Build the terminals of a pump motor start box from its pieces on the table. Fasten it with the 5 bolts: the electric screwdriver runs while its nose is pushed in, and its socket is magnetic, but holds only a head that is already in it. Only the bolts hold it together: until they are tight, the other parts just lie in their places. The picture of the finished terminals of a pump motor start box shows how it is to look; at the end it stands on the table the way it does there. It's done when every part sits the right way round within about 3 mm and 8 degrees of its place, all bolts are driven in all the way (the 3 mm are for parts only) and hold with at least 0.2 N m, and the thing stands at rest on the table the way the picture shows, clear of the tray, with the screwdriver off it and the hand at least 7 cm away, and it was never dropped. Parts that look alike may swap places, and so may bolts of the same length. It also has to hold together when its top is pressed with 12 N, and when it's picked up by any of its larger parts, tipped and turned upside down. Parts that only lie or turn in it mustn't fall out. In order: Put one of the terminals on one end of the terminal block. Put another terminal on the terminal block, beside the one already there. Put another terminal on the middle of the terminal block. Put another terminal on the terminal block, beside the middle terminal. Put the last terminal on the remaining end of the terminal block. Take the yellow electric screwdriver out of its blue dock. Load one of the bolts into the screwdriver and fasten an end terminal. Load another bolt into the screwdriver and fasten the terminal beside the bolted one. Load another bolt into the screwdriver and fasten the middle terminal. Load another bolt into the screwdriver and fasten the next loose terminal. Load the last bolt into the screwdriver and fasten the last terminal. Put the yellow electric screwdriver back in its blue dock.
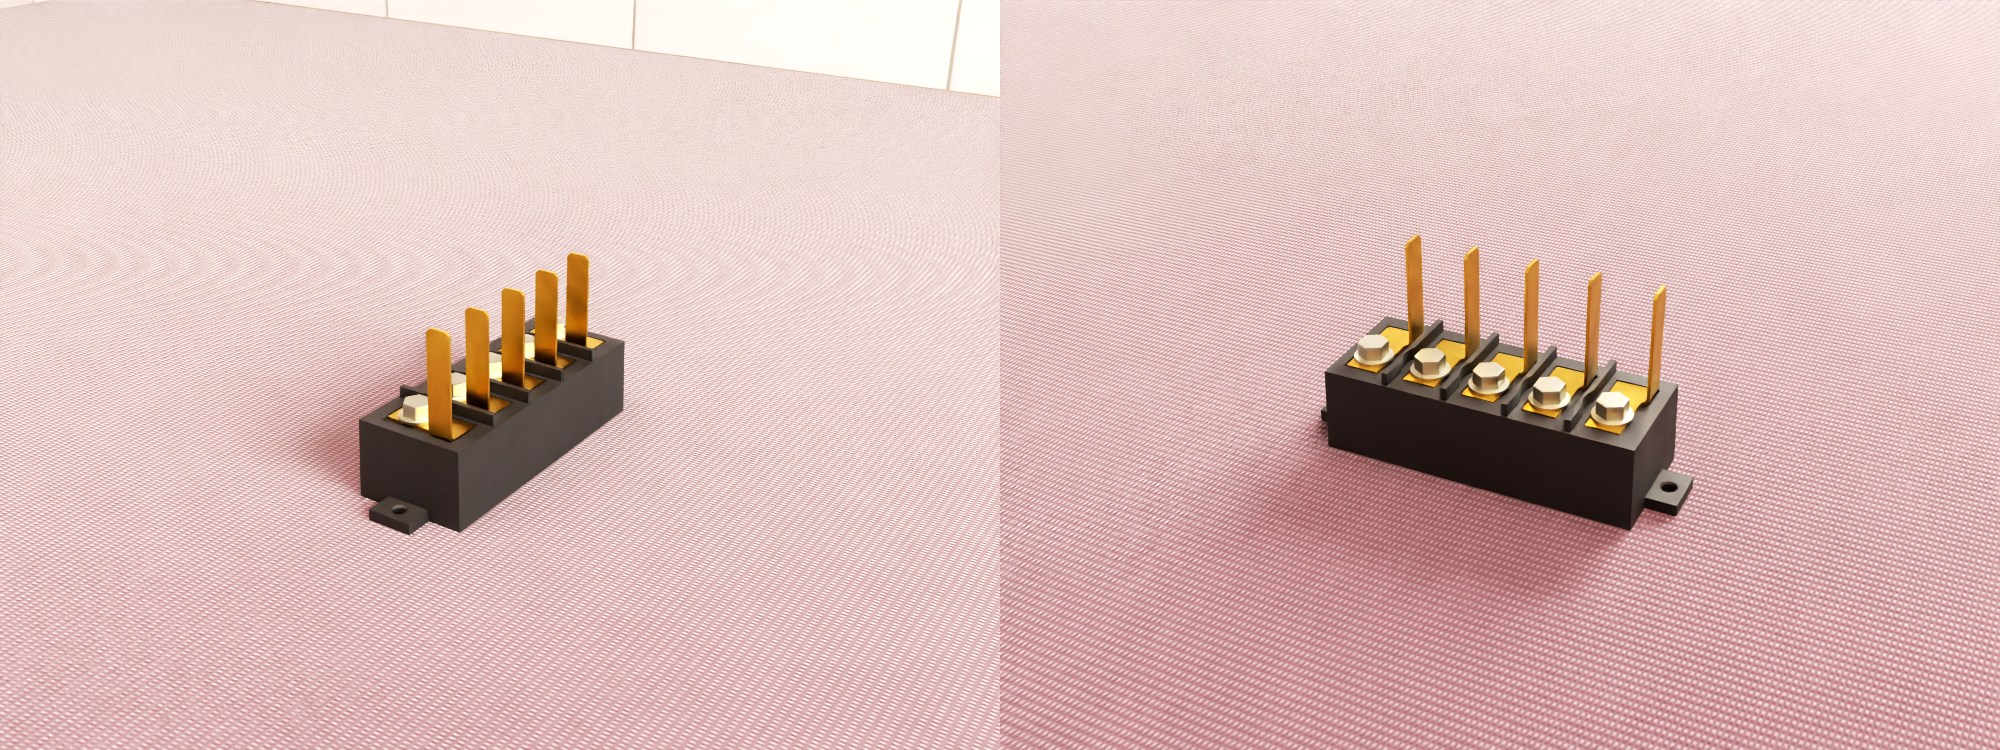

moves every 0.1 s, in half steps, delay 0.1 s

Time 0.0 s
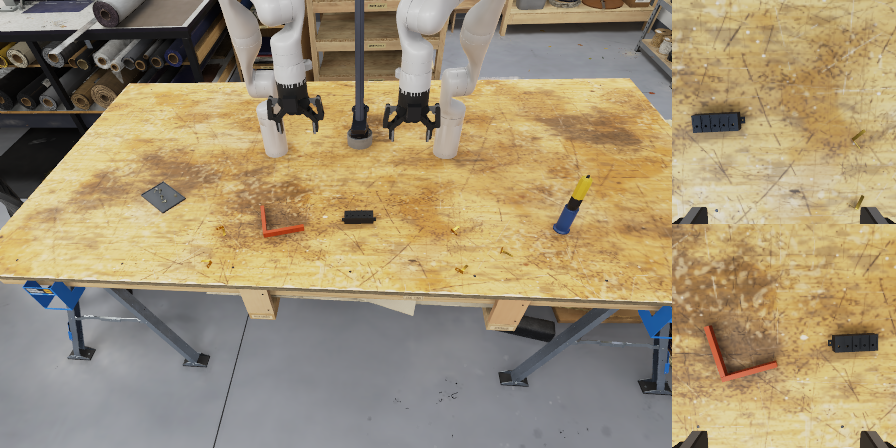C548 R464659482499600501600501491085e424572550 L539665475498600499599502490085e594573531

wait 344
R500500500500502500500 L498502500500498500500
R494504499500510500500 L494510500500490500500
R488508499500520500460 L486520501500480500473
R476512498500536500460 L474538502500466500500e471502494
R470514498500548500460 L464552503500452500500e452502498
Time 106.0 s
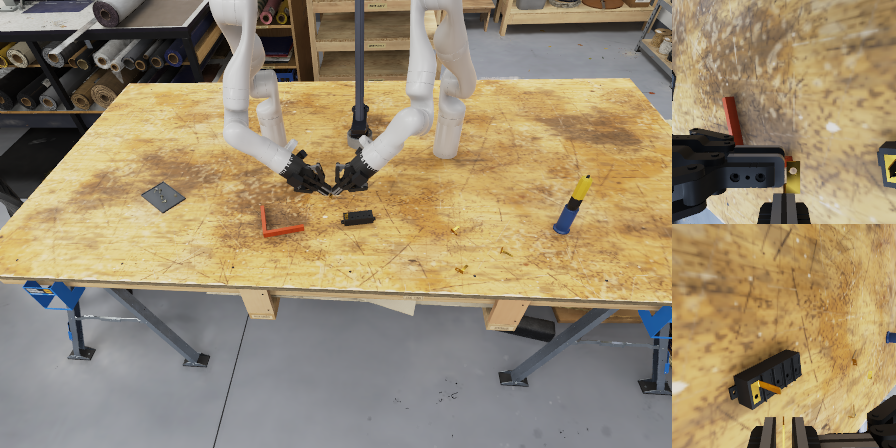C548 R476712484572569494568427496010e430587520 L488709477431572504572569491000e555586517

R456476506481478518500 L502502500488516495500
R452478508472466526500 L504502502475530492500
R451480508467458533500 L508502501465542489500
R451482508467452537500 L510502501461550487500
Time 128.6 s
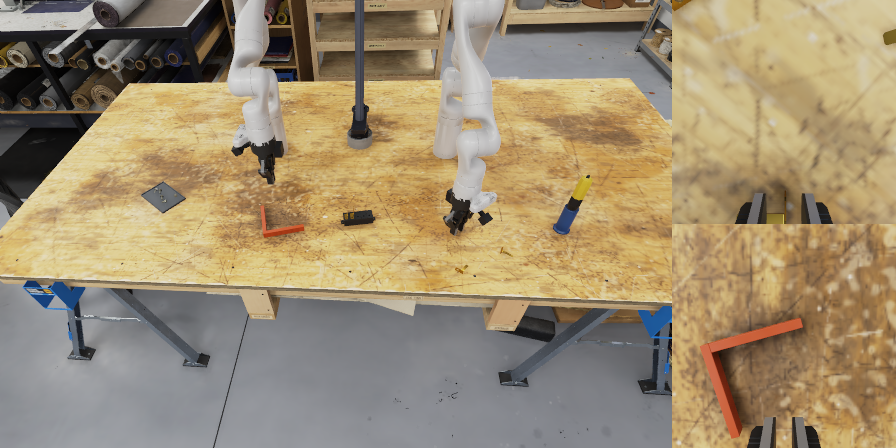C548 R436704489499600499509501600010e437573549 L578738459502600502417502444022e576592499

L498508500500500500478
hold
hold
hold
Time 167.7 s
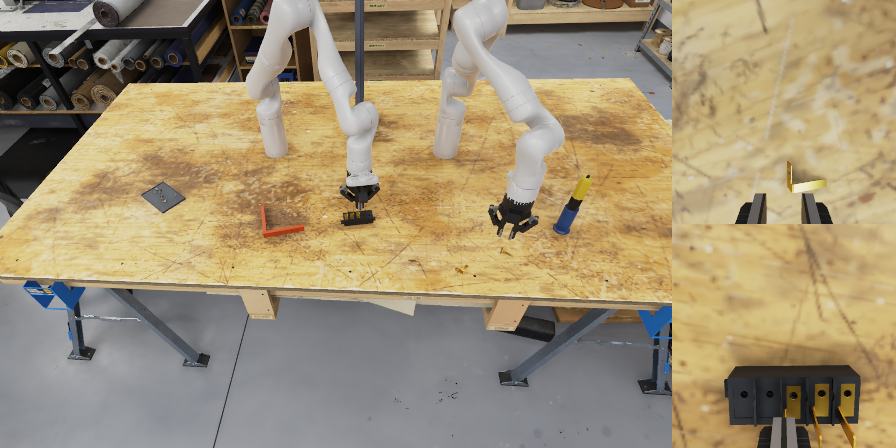C548 R505729481501600500400501492000e468595523 L608726441498600500590502456022e577597493

hold
R496504498498500500500
R496504498496500500500
R496504500494500500500
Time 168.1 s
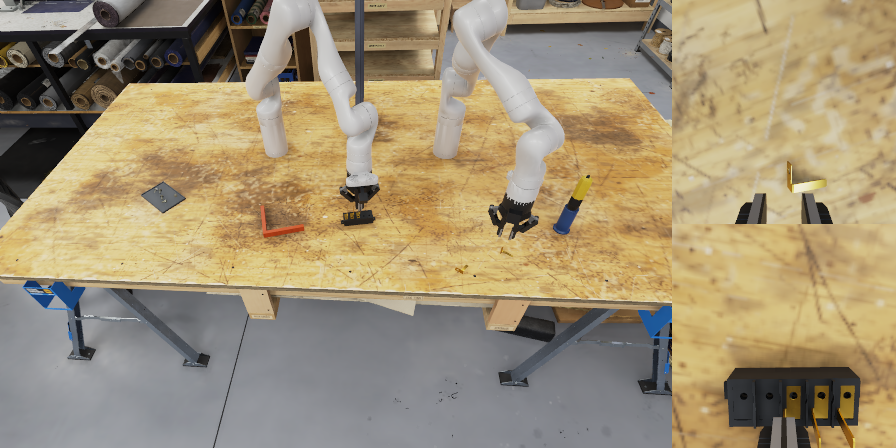C548 R505730480501600499400501492000e468595523 L608726441498600500590502456022e577597493

R496504500494500499500
R498504500494500500514
R498504498496500500503
hold
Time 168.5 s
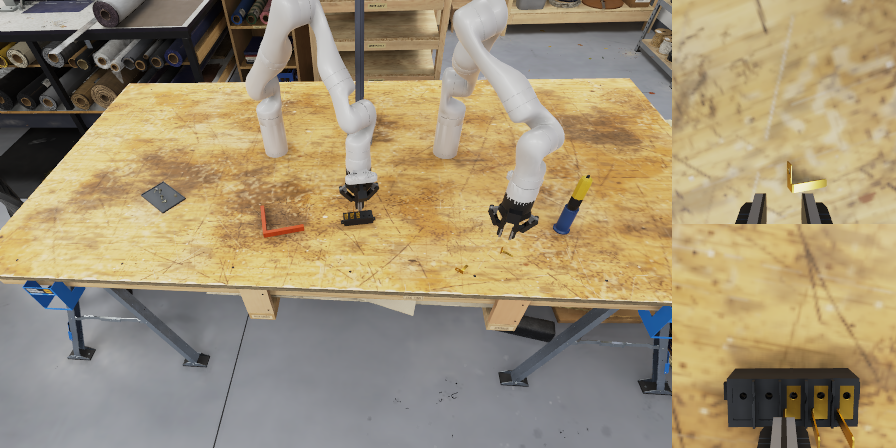C548 R505730481501600495400501491000e468594525 L608726441498600500590502456022e577597493

R498504498500500500500
hold
hold
hold
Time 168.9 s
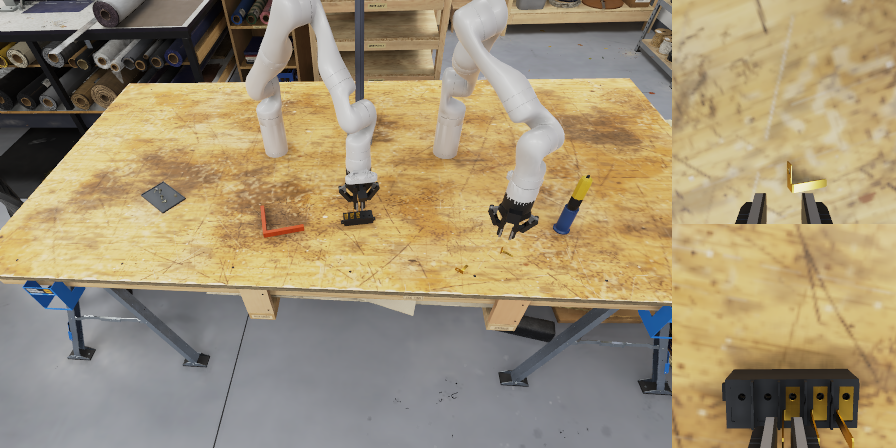C548 R505730481501600495400501491008e468594525 L608726441498600500590502456022e577597493

hold
hold
hold
hold
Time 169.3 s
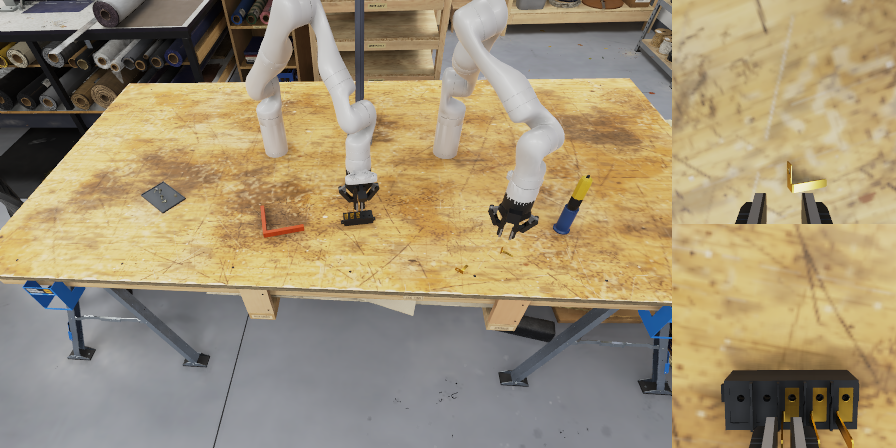C548 R505730481502600495400501491008e468594525 L608726441498600500590502456022e577597493

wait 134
L500502500
R500498500 L502508502
R500496500 L504518502
R500490498 L508530503
